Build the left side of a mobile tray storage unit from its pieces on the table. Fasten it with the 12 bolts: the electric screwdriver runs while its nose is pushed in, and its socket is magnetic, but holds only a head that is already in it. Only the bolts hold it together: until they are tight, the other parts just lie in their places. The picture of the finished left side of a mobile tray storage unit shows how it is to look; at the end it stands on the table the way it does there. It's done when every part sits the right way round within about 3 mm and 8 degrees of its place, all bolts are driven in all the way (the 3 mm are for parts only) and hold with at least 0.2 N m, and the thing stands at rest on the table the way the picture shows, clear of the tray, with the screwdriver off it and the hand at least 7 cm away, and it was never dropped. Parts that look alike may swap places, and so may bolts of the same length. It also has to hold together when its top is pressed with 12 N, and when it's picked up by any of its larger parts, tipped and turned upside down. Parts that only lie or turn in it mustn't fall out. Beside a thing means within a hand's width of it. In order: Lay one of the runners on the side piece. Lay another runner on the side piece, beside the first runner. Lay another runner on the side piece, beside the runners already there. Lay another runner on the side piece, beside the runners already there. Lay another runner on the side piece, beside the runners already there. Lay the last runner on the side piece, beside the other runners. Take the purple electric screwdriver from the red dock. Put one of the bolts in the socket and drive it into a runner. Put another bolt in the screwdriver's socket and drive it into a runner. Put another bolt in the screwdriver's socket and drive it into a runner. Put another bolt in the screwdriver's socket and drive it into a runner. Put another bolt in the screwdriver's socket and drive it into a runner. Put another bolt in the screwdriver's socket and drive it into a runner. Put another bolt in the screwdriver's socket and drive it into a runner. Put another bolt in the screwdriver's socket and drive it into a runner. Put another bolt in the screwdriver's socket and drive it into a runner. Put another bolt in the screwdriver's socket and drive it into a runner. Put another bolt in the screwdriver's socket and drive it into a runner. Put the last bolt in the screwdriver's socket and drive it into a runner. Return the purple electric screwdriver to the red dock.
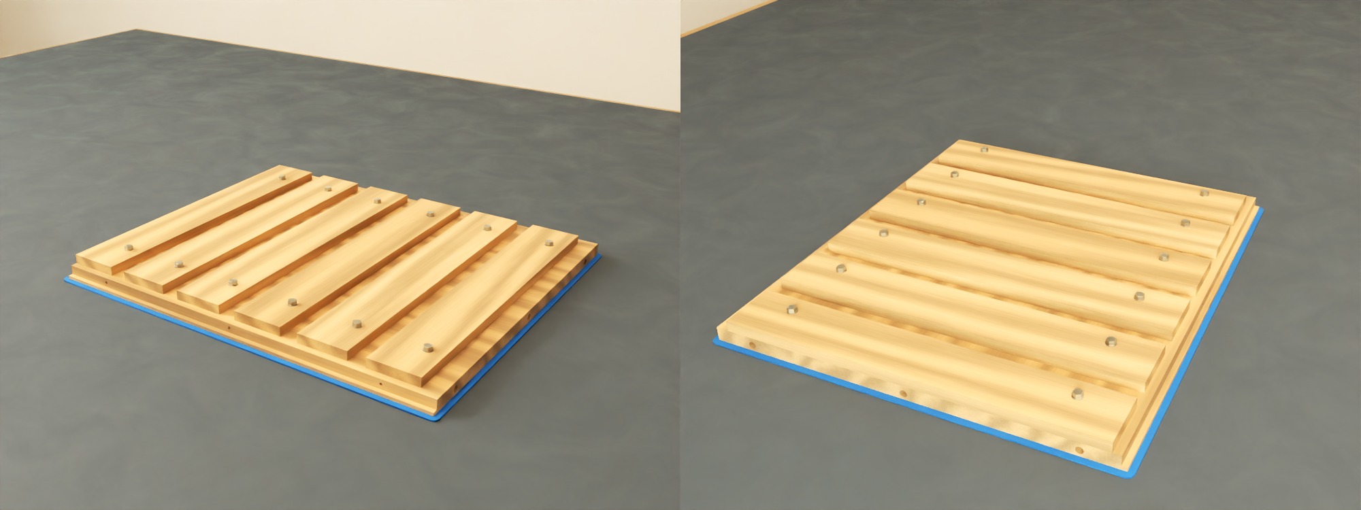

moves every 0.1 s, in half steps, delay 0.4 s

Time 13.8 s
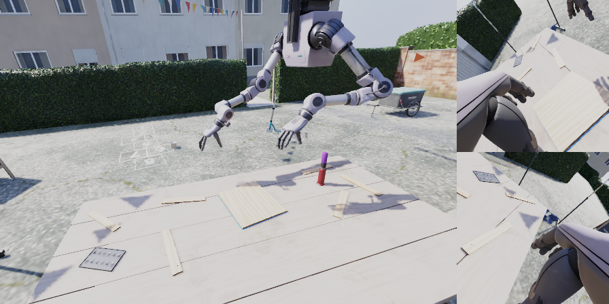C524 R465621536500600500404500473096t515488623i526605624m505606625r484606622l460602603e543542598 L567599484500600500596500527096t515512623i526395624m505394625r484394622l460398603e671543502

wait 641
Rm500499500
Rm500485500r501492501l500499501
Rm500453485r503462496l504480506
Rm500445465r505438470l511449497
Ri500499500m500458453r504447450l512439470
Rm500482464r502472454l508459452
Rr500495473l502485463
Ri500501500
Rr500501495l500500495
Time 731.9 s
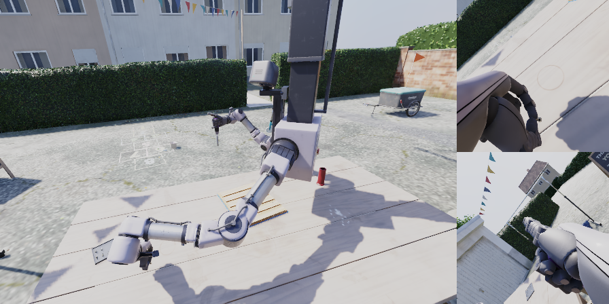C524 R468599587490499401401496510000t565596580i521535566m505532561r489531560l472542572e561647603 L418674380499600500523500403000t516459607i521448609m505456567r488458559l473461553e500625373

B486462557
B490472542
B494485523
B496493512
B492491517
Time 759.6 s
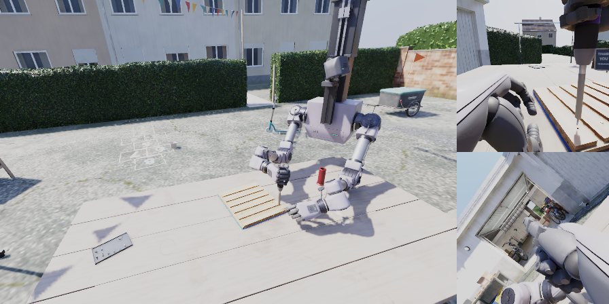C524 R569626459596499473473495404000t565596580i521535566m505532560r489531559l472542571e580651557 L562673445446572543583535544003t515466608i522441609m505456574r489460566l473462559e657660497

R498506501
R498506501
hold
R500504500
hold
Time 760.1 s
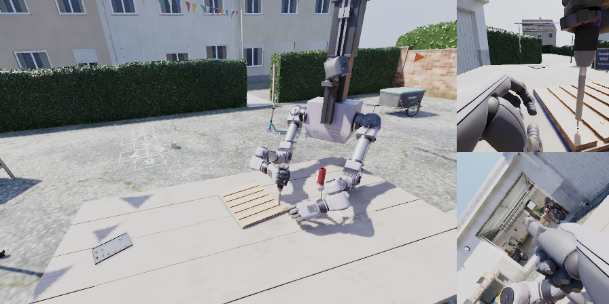C524 R569627459596499473473495404000t565596580i521535566m505532560r489531559l472542571e580651557 L562673445446572543583535544003t515466608i522441609m505456574r489460566l473462559e657660497

R500504500
R500502500
R500502500
hold
hold
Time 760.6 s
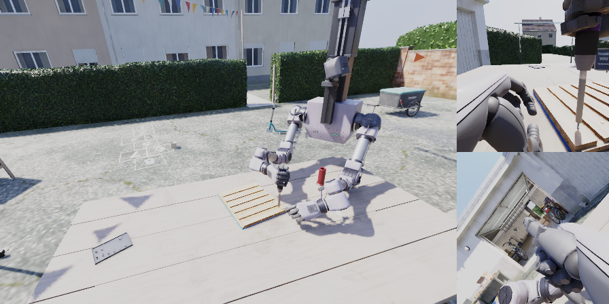C524 R569628460596499473473495404000t565596580i521535566m505532560r489531559l472542571e580652558 L562673445446572543583535544003t515466608i522441609m505456574r489460566l473462559e657660497

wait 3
R500500500
R500504500
R500510500
R498512500
R498512500
R500514500
R500512500
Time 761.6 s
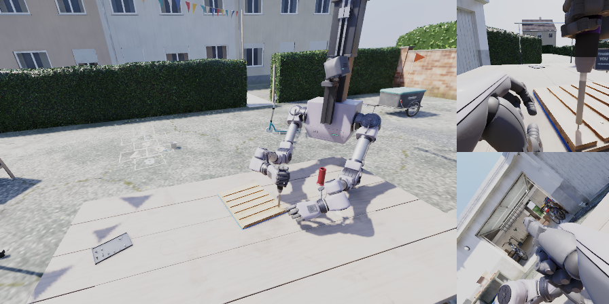C524 R569630460596499473473495404000t565596580i521535566m505532560r489531559l472542571e580652558 L562673445446572543583535544003t515466608i522441609m505456574r489460566l473462559e657660497

hold
hold
R500510502
hold
hold
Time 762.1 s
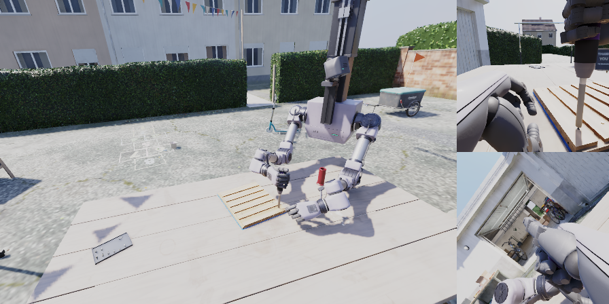C524 R569631459596499473473495404000t565596580i521535565m505532560r489531559l472542571e580652558 L562673445446572543583535544003t515466608i522441609m505456574r489460566l473462559e657660497

hold
R500510502
hold
hold
R498510501
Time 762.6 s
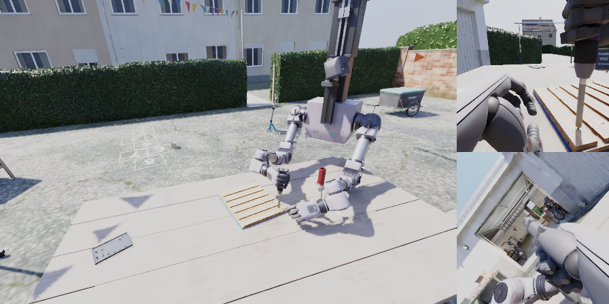C524 R569631459596500473473495404000t565596580i521535565m505532560r489531559l472542571e580652558 L562673445446572543583535544003t515466608i522441609m505456574r489460566l473462559e657660497

hold
hold
hold
R500510502
hold
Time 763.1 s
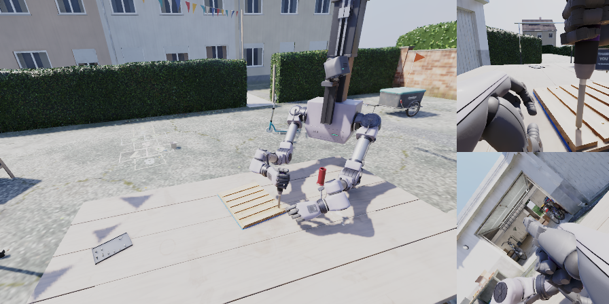C524 R569631459596500473473495404000t565596580i521535565m505532560r489531559l472542571e580652558 L562673445446572543583535544003t515466608i522441609m505456574r489460566l473462559e657660497

hold
R498510501
hold
R498510501
R500512502
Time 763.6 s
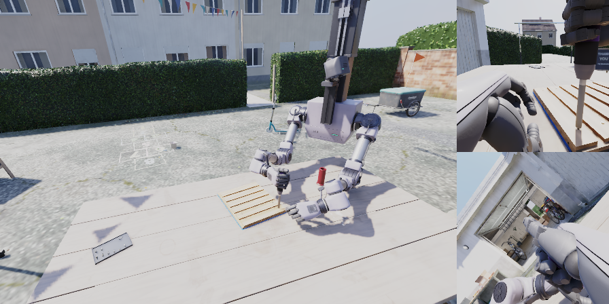C524 R569631459596500473473495404000t565596580i521535565m505532560r489531559l472542571e580652558 L562673445446572543583535544003t515466608i522441609m505456574r489460566l473462559e657660497

hold
R500510502
hold
hold
hold
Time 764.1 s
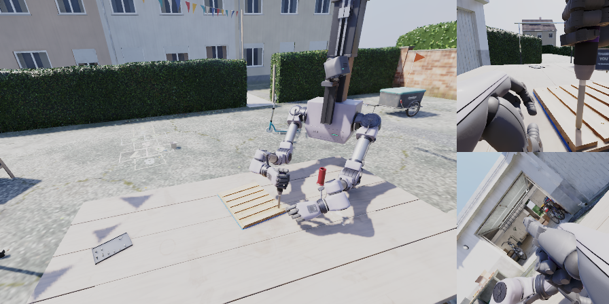C524 R569632459596500473473495404000t565596580i521535565m505532560r489531559l472542572e580652558 L562673445446572543583535544003t515466608i522441609m505456574r489460566l473462559e657660497

R498512501
hold
R498510501
R500510502
hold
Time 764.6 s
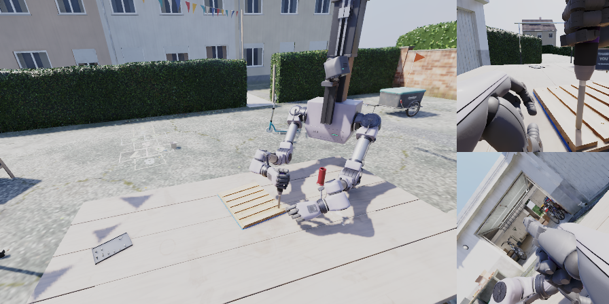C524 R569632459596500473473495404000t565596580i521535565m505532560r489531559l472542571e580652558 L562673445446572543583535544003t515466608i522441609m505456574r489460566l473462559e657660497

hold
hold
hold
R498512501
hold
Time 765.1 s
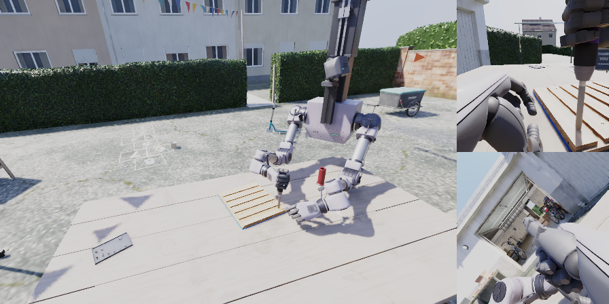C524 R569632459596500473473495404000t565596580i521535565m505532560r489531559l472542572e580652558 L562673445446572543583535544003t515466608i522441609m505456574r489460566l473462559e657660497

R500510502
R500510502
hold
hold
hold
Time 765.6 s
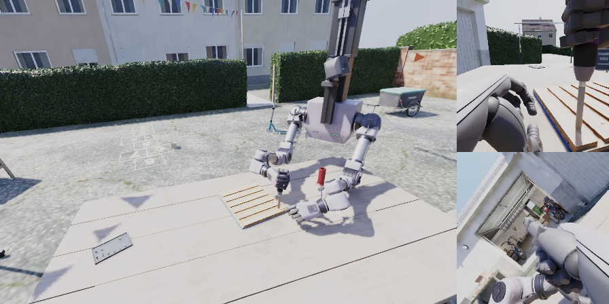C524 R569632459596500473473495404000t565596580i521535565m505532560r489531559l472542572e580652558 L562673445446572543583535544003t515466608i522441609m505456574r489460566l473462559e657660497

R500512502
hold
hold
hold
hold
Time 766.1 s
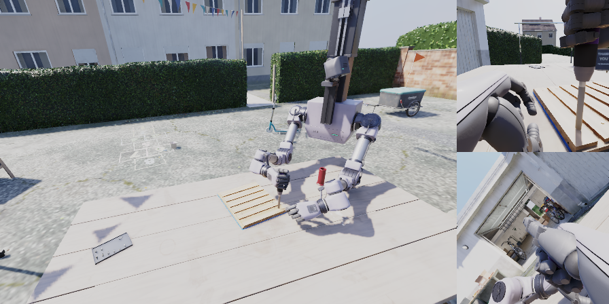C524 R569632459596500473473495404000t565596580i521535565m505532560r489531559l472542572e580652558 L562673445446572543583535544003t515466608i522441609m505456574r489460566l473462559e657660497

hold
hold
hold
hold
R498512501
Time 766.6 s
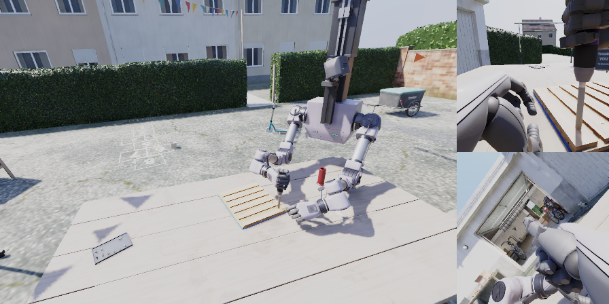C524 R569632459596500473473495404000t565596580i521535565m505532560r489531559l472542572e580652558 L562673445446572543583535544003t515466608i522441609m505456574r489460566l473462559e657660497

Ri500502496
R498510501i500502496r500501497l500500499
hold
hold
hold
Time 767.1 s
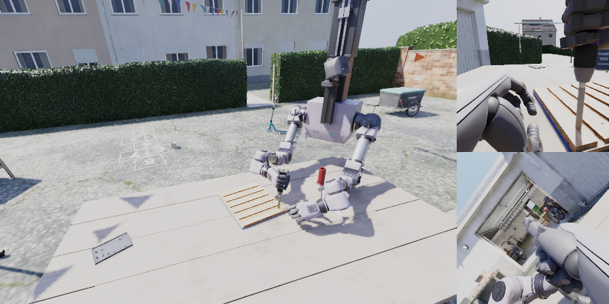C524 R569633459596500473473495404000t565595580i521535565m505532560r489531559l472542571e580652558 L562673445446572543583535544003t515466608i522441609m505456574r489460566l473462559e657660497

hold
Rl500500498
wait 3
R499504504
R499500504
R500498502
R498494501
R498488501
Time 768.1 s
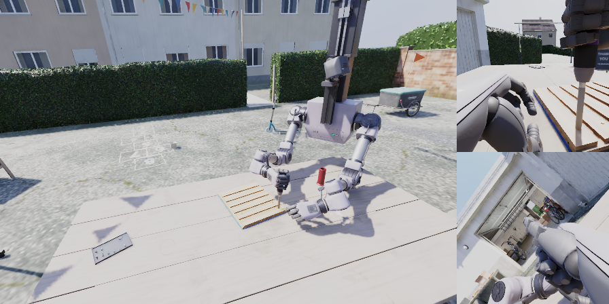C524 R569632459596500473473495404000t565595580i521535565m505532560r489530559l472542571e580652558 L562673445446572543583535544003t515466608i522441609m505456574r489460566l473462559e657660497

R498478500
R498470500
R498472500
R500476500
R502484499
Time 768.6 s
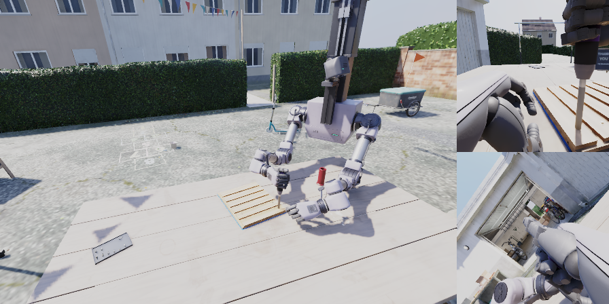C524 R569630460596498473473495404000t565595580i521535565m505532560r489530559l472542571e580652558 L562673445446572543583535544003t515466608i522441609m505456574r489460566l473462559e657660497

R500492498
hold
hold
hold
hold
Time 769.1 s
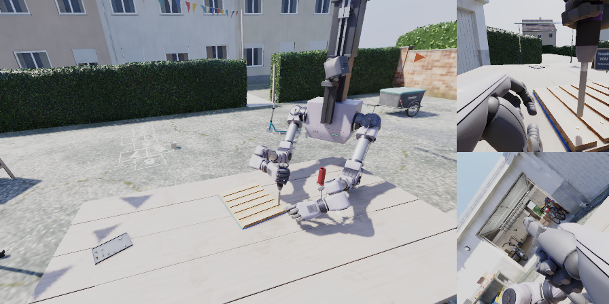C524 R569624459596499473473495404000t565595580i521535565m505532560r489530559l472542571e580651557 L562673445446572543583535544003t515466608i522441609m505456574r489460566l473462559e657660497

hold
hold
hold
hold
hold
hold
R500498500
hold
hold
R500500500
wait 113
Lt500501500i500499500
R497496503 L507500498
R494494507 L518498494499500498500
R491494510500502500500 L536498486497502495500t500501501
R493494513 L555498478493504494500
R490490516500502502500 L575502471491506494500
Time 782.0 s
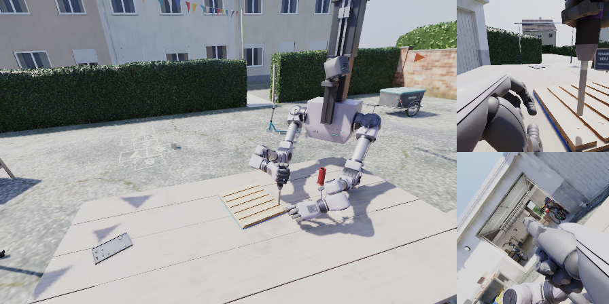C524 R569624460596499473473495404000t565595580i521535565m505532560r489530559l472542571e579651557 L562673445446572543583535544003t515467608i522440609m505456574r489460566l473462559e657660497

R484486525500502502500 L593502465492506492500
R478484530 L602500463490508491500
R476484529500502500500 L601498465490508491500
R476484531500504500500 L598496468490508491500
R473484537 L598496468490508491500
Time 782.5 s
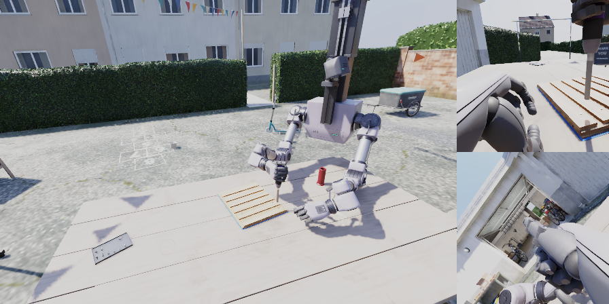C524 R567622463596499471471495404000t565595580i521535565m505532560r489530559l472542571e578653560 L576673440451577541585533540005t515468609i522440609m505456574r489460566l473462559e668663492

R469480542500502502500 L601498467490508489500
R467478543500504502500 L601498465490506489500
R467478543 L599498465490506491500
R469480542500502500500 L598500470490508491500
R470480540500504500500 L598502470490508489500
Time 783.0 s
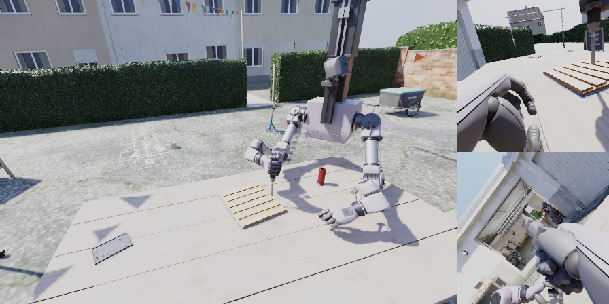C524 R559618473595498469469495405000t565595580i521535565m505532560r489530559l472542571e573655567 L605673430461585535591529531005t515468609i522440609m505456574r489460566l473462559e689662483

R467478541 L598502468490506489500
R467478541500504500500 L599502466490506491500
R470478540 L599500466490508491500
R469480542500504502500 L601500467490508491500
R467478541 L598500468490506489500
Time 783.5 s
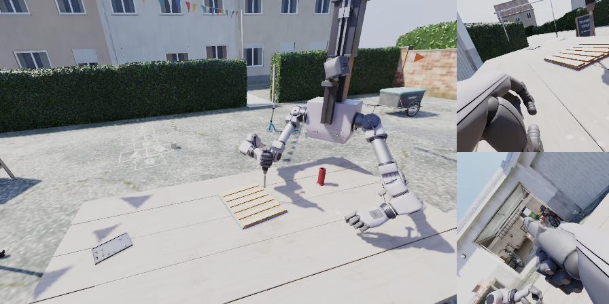C524 R551613484594499465465495406000t565595580i521535565m505532560r489530559l472542571e565656576 L631673421470591528594524523005t515468609i522440609m505456574r489460566l473462559e710655477

R467480543500504500500 L596502470490506489500
R467478543 L596502470490508491500
R467480541500504500500 L598500468490508491500
R468476539 L598500468490506489500
R471478536500502502500 L598500468490506489500
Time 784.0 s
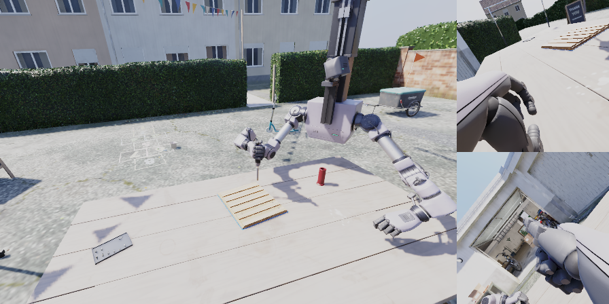C524 R543607495592499462462495408000t565595580i521535565m505532560r489530559l472542571e557654587 L657673412479596521597518515005t515468609i522440609m505456574r489460566l473462559e727645474

R473480535500502502500 L603500467490506491500
R478484532500504500500 L603498467490506491500
R478484530 L603498467490508489500
R479484526502502500500 L603498467488508489500
R483488520 L596500468488506489500
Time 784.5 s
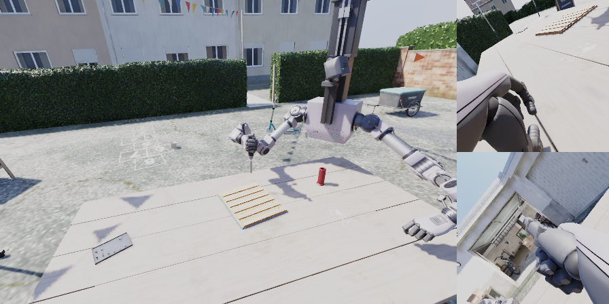C524 R535602505591499459459495409000t565595580i521535565m505532560r489530559l472542571e549650598 L683674403488598512599512507005t515468609i522440609m505456574r489460566l473462559e738634472

R488492514500500502500 L588500470490506489500
R491496510 L578500474492506492500
R494496507 L559500479494504492500
R497496503 L539500485
L520502493499502496500
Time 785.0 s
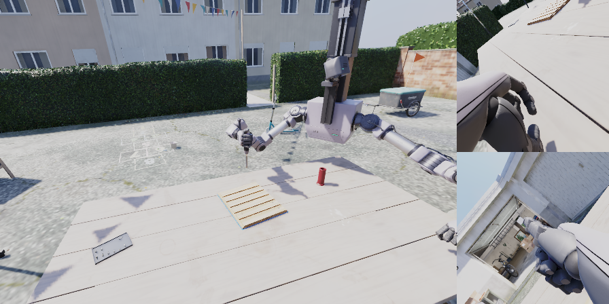C524 R531599511590499457457495410000t565595580i521535565m505532560r489530559l472542571e546647605 L707673394495600504600504501005t515468609i522440609m505456574r489460566l473462559e738627469

L509500496499502498500
R500500500
hold
L498500500
hold
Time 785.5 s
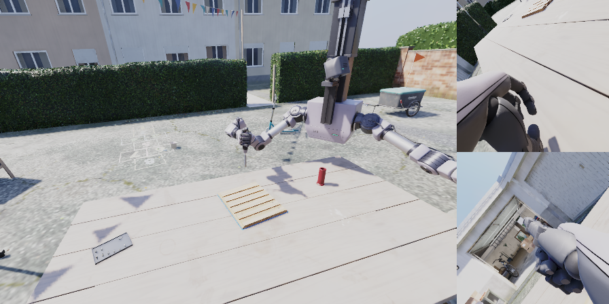C524 R530598512590499457457495410000t565595580i521535565m505532560r489530559l472542571e545646606 L719673390500600500600500498005t515468609i522440609m505456574r489460566l473462559e733624465

B503501496
B512503483
B526505465
B538506449
R491494494500502502500 B546507438
B550508432
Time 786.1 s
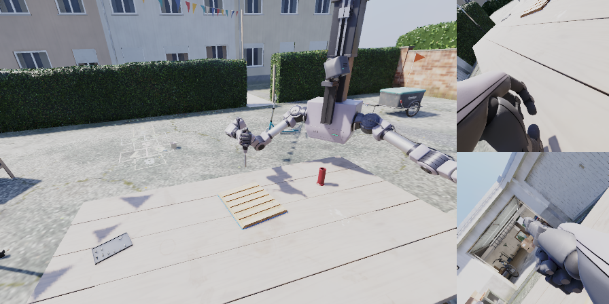C524 R529599514590498456456495410000t565595580i521535565m505532560r489530559l472542571e545646606 L716674388500600500600500496005t515468609i522440609m505456574r489460566l473462559e731624463

B548508435
B543507443
B533505455
B520503472
B508502487
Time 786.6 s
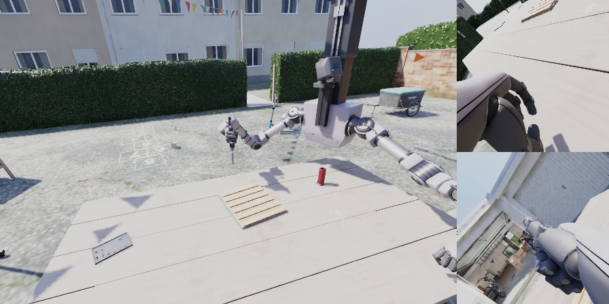C524 R502598525577499437437495423000t565595580i521535565m505532560r489530559l472542571e539647613 L659673362500600500597500475005t515468609i522440609m505456574r489460566l473462559e690624432

B508505486
B518511471
B531518452
B541522438
B545523433
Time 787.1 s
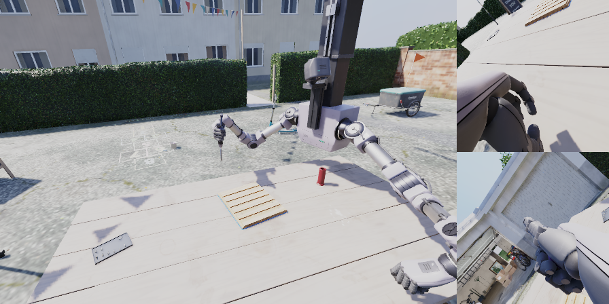C524 R492598532571499430430495429000t565595580i521535565m505532560r489530559l472542571e537647616 L632673355500600500594500466005t515468609i522440609m505456574r489460566l473462559e668624421

B545523432
B539521440
B531517452
B520511469
B509505486
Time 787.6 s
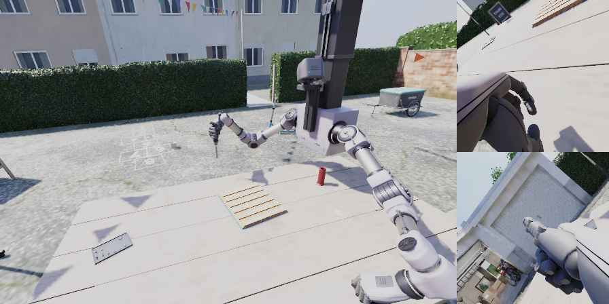C524 R477598546554499416416495446000t565595580i521535565m505532560r489530559l472542571e538647618 L575673343500600500584500446005t515468609i522440609m505456574r489460566l473462559e626624401

B506506488
B512514475
B522525456
B531533441
B536536434
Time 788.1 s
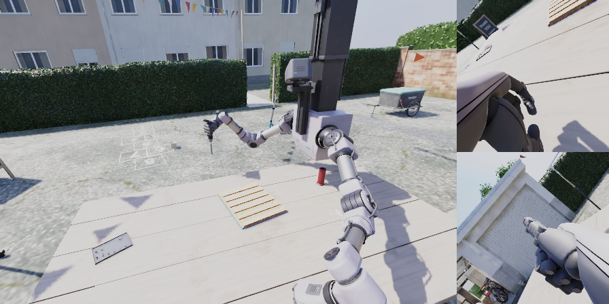C524 R470598554545499411411495455000t565595580i521535565m505532560r489530559l472542571e540647619 L547673342500600500578500438005t515468609i522440609m505456574r489460566l473462559e603624393

B536536434
B532533439
B526528449
B517519466
B508509484
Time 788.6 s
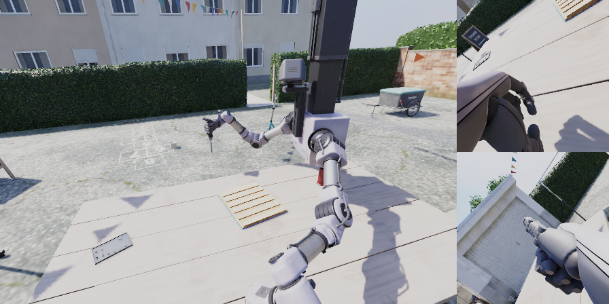C524 R466598564528498404404495472000t565595580i521535565m505532560r489530559l472542571e546647616 L503673342500600500566500425005t515468609i522440609m505456574r489460566l473462559e563624382

B504507488
B506515477
B512528459
B517538444
B520544435
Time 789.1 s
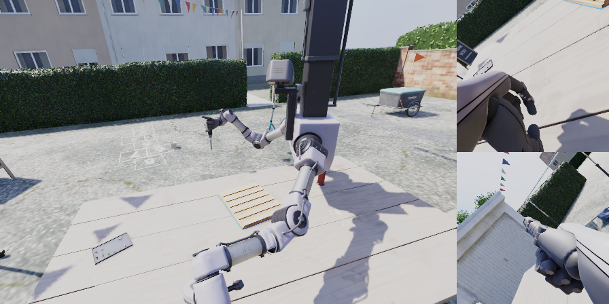C524 R464599573515499401401495485000t565595580i521535565m505532560r489530559l472542571e550647613 L470673348500600500555500416005t515468609i522440609m505456574r489460566l473462559e539624379

B522545432
B521543435
B517536446
B512527460
B506514479
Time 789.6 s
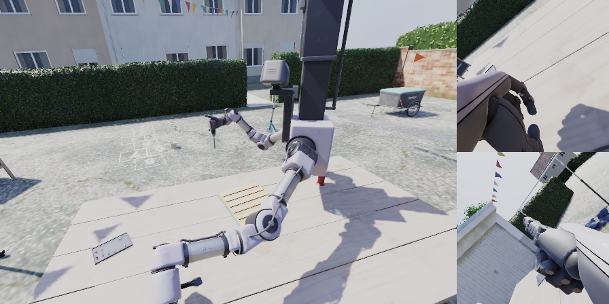C524 R469599581495499400400495505000t565595580i521535565m505532560r489530559l472542571e561647604 L430673359500600500537500407005t515468609i522440609m505456574r489460566l473462559e504624376

B502508488
B501512482
B502525464
B504538447
B505545437
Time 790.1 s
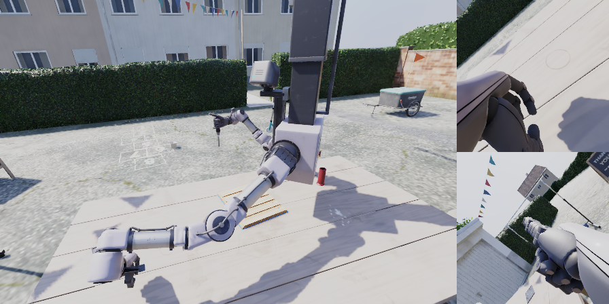C524 R472598585482499402402495518000t565595580i521535565m505532560r489530559l472542571e566647596 L405673370500600500525500403005t515468609i522440609m505456574r489460566l473462559e481624377

B506549432
B505547435
B504542442
B503530457
B502518475
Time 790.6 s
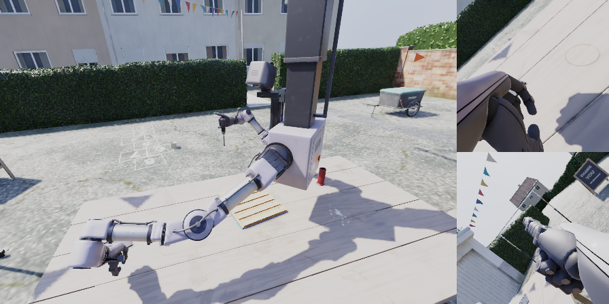C524 R481599587467498406406495533000t565595580i521535565m505532560r489530559l472542571e577647581 L381673385500600500509500400005t515468609i522440609m505456574r489460566l473462559e454624381

hold
hold
hold
hold
hold
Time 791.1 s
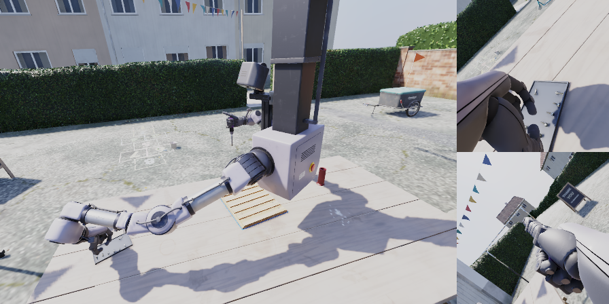C524 R490598587452498412412495548000t565595580i521535565m505532560r489530559l472542571e584647568 L360673404500600500493500400005t515468609i522440609m505456574r489460566l473462559e435624387

hold
hold
hold
hold
hold
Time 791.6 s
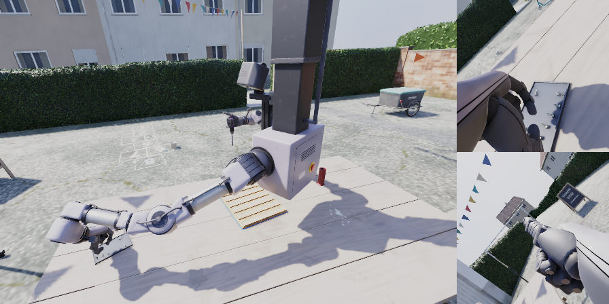C524 R490598588453498412412495547000t565595580i521535565m505532560r489530559l472542571e583647569 L360673404500600500494500400005t515468609i522440609m505456574r489460566l473462559e435624387

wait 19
L506510508
L514524518500502500500
L519534523500504500500
L519534523500504500500
L513530515
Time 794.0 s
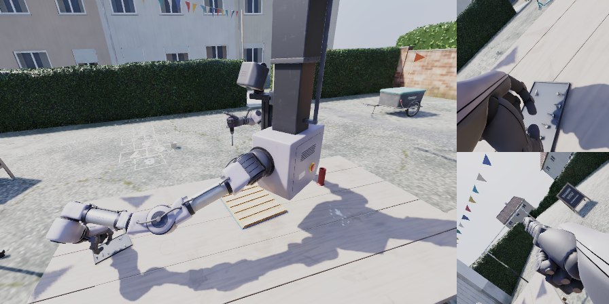C524 R490598588453498412412495547000t565595580i521535565m505532560r489530559l472542571e583647568 L361674404500600500494500400005t515468609i522440609m505456574r489460566l473462559e436625386

L504526507
L501522502
L500516502
L500512500
L500508500
